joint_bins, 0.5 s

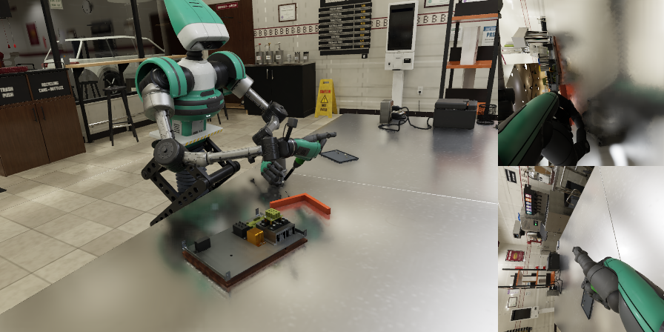R joints 42 29 -28 81 111 -52 50, 595 -47 181, -17 96 20, 83 25 -50, 0, tips 66 95 80, 22 45 77, 5 43 76, -11 41 74, -29 45 75. L joints 52 23 -78 103 8 -43 -16, 495 -104 3, 75 0 -66, 0 100 0, 0, tips 18 -39 106, 20 -51 108, 6 -44 65, -10 -42 58, -21 -41 53. Torso joints 208. Base. Camera 1034 -1159 484, -51 80 -32, 85 52 -6

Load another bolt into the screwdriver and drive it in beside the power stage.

124 127 129 129 128 129 124 0 128 128 128 128 128 128 128 128 128 128 128 128 128 128 128 128 128 128 128 128 128 128 0 128 128 128 128 128 128 128 128 128 128 128 128 128 128 128 128 128 128 128
